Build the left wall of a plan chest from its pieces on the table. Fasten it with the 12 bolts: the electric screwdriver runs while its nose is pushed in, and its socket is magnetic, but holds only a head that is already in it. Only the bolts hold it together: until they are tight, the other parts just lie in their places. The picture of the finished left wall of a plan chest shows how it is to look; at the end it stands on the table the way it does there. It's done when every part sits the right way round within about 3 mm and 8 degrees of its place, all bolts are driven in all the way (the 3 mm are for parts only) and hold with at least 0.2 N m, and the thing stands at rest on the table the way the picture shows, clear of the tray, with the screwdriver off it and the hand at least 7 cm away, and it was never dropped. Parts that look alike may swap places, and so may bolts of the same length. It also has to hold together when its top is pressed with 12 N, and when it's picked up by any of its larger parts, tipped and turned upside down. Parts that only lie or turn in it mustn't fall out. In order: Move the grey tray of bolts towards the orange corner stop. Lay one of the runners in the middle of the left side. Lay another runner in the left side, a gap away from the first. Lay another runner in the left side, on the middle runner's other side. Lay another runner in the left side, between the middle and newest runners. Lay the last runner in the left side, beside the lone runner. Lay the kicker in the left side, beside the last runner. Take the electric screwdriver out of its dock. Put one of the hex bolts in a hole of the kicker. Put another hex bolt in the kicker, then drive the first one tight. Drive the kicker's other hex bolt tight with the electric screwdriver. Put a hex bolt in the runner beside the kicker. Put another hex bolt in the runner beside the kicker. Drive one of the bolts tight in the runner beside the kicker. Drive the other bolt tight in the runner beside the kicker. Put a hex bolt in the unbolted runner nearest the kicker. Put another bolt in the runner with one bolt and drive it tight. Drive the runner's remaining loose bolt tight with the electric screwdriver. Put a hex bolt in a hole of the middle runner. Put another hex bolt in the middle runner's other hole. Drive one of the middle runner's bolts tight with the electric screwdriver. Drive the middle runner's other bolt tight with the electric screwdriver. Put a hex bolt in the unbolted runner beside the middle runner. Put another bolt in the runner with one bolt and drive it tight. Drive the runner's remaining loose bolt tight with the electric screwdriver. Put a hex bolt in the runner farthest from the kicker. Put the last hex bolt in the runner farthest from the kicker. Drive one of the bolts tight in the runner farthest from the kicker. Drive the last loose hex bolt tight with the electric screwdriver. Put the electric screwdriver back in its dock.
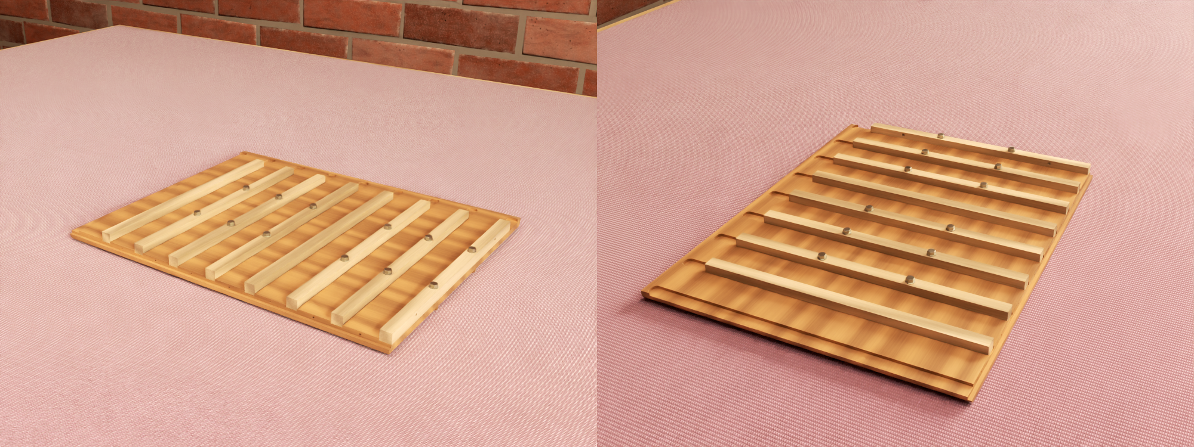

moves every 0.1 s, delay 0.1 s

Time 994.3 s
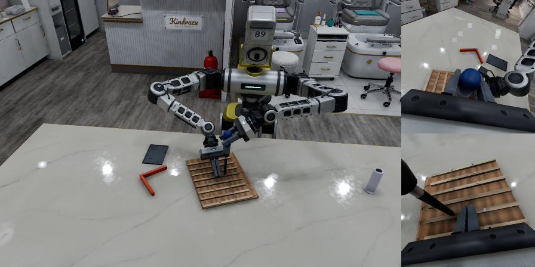C534 R520726502520567429404500473002e451660571 L522681504416552485482500598034e639646527

L500500500
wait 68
L500500501
L500501501
L500502500
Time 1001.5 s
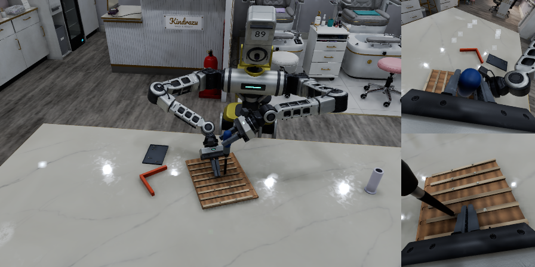C534 R520726502520567429404500473002e451660571 L522681505416552485482500598034e639645527

L500502500
hold
L499501500
L498500499
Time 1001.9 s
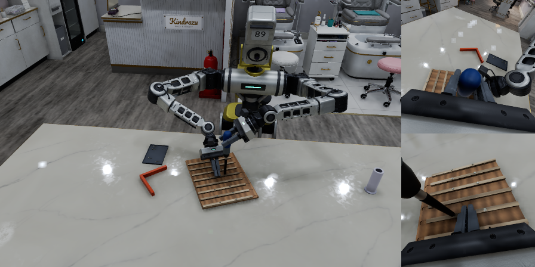C534 R520726502520567429404500473002e451660571 L522682505416552485482500598034e639646527

L497500499
L498500499
hold
hold
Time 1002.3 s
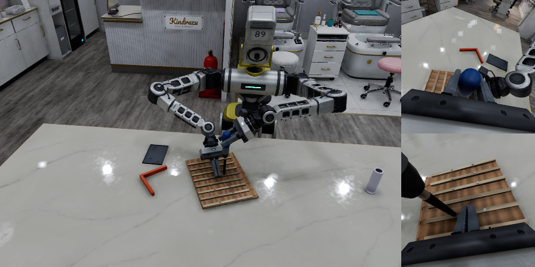C534 R520726502520567429404500473002e451660571 L521682504416552485482500598034e638646527

L501500500
hold
L501500500
L501500500
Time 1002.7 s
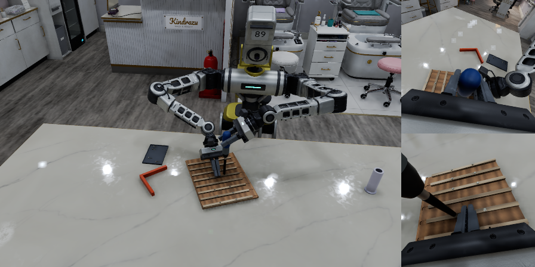C534 R520726502520567429404500473002e451660571 L521682504416552485482500598034e638646527

hold
hold
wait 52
L500501500
hold
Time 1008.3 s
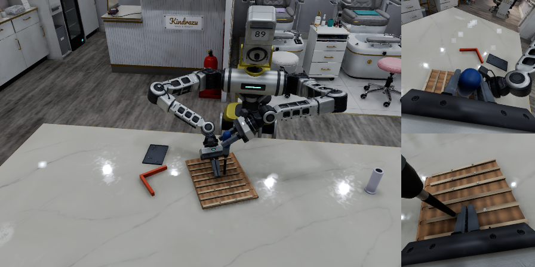C534 R520726502520567429404500473002e451660571 L522682504416552485482500598034e638646527

L500502500
L500503499
L500504499
L500505499
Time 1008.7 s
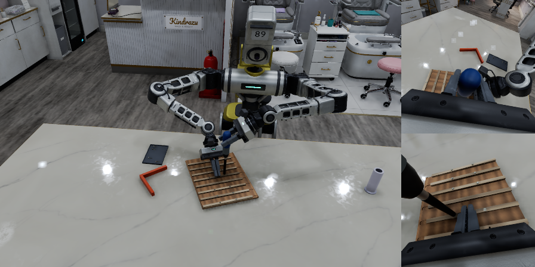C534 R520726502520567429404500473002e451660571 L522682504416552485482500598034e638646527

L500505500
L500506500
L500507500
hold
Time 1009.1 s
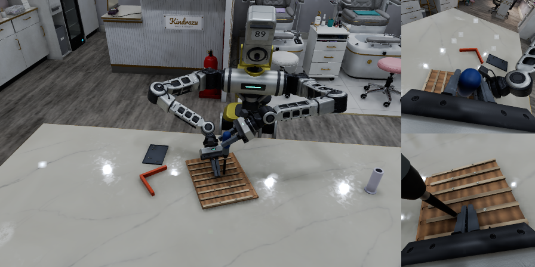C534 R520726502520567429404500473002e451660571 L522683505416552485482500598034e638647526

L500506499
hold
L499507499
hold
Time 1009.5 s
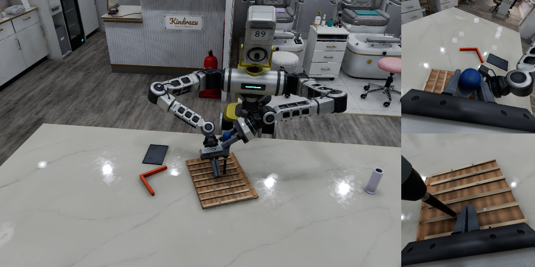C534 R520726502520567429404500473002e451660571 L522683505416552485482500598034e638646527

L500506499
hold
hold
hold
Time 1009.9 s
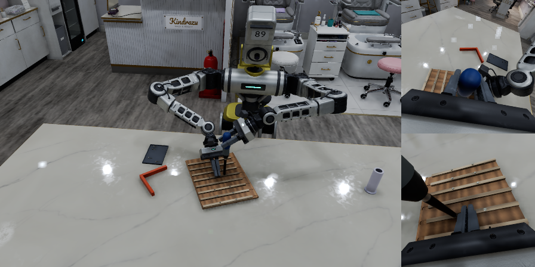C534 R520726502520567429404500473002e451660571 L522683505416552485482500598034e638647526

hold
hold
L500505500
hold
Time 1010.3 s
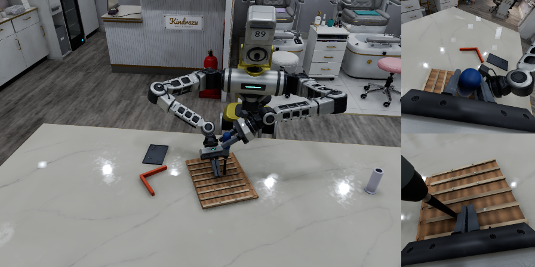C534 R520726502520567429404500473002e451660571 L522683505416552485482500598034e638647526

hold
hold
L500505499
hold
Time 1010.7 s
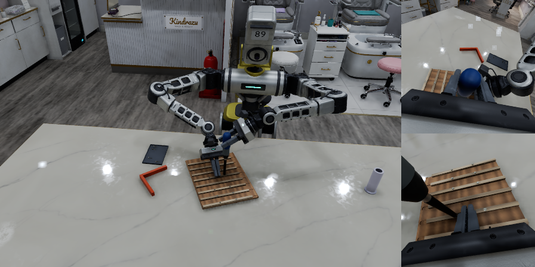C534 R520726502520567429404500473002e451660571 L522683505416552485482500598034e638647526

L500505499
hold
L500506499
hold
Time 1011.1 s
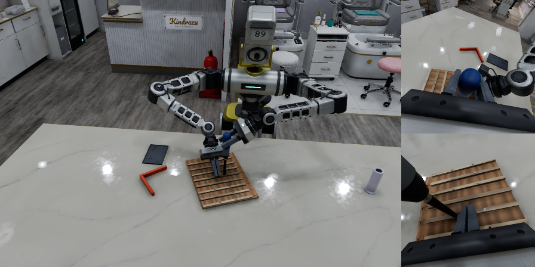C534 R520726502520567429404500473002e451660571 L522684505416552485482500598034e638647526

hold
hold
hold
hold
